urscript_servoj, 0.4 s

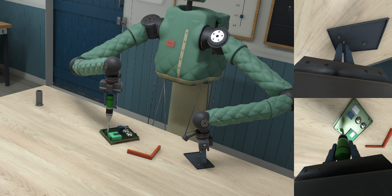R joints 57 29 -61 109 65 -108 41, 707 -44 191, 1 0 -100, -46 89 -1, 36. L joints 34 67 -53 112 62 -93 162, 605 479 30, -11 17 -98, -85 -53 0, 7. Torso joints 716. Base. Camera 2083 1066 898, -79 -51 -35, -57 82 9
servoj([1.0003, 0.5100, -1.0622, 1.9053, 1.1392, -1.8929, 0.7140]) # right
rq_move(171) # right
servoj([0.5929, 1.1752, -0.9283, 1.9621, 1.0814, -1.6282, 2.8294]) # left
rq_move(238) # left
set_torso([0.716])
set_base([0.000, 0.000, 0.0000])

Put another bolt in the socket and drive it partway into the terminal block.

servoj([1.0003, 0.5078, -1.0616, 1.9054, 1.1393, -1.8913, 0.7146]) # right
rq_move(194) # right
rq_move(236) # left
set_base([0.000, 0.000, 0.0001])
